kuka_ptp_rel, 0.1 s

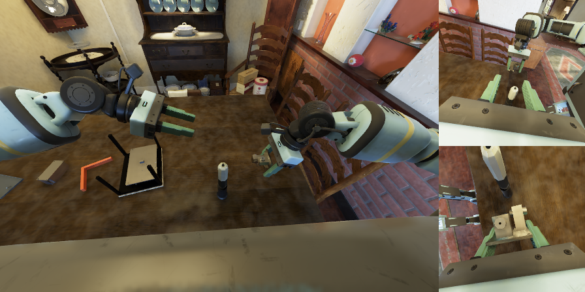R joints 90 56 -79 121 -90 73 -29, 400 -176 213, 0 35 -94, 100 2 1, 58. L joints 93 52 -72 115 125 -44 137, 429 54 381, -1 -92 -40, -100 1 0, 46. Torso joints 477. Base. Camera 141 -5 634, 64 -4 -77, -6 -100 0

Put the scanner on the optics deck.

R: PTP_REL {A1 0.46, A2 -2.02, A3 1.22, A4 -0.52, A5 0.97, A6 -0.75, A7 1.55}
R: GRIP(47.8)
L: PTP_REL {A1 -0.26, A2 -0.04, A3 0.26, A4 0.15, A5 0.40, A6 0.44, A7 -0.06}
